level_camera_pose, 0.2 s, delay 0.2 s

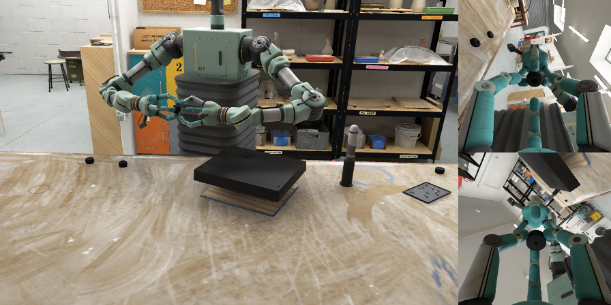R -206 400 1428, 92 1 -39, 38 17 91, 28, tips 0 -19 146, 21 12 146, -20 11 146. L -165 401 1414, -92 0 38, -13 -94 -31, 52, tips 0 34 147, 29 -17 147, -29 -17 147. Base. Camera 641, 0 38 93, 100 -1 0
R449600607592501461538517591028t500500500i500500500m500500500 L459600604408500538487406469052t500500500i500500500m500500500 B500500500

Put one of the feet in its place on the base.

R449600607592501461538517591014t501512495i481490490m519491490 L454600606408500538487406469052
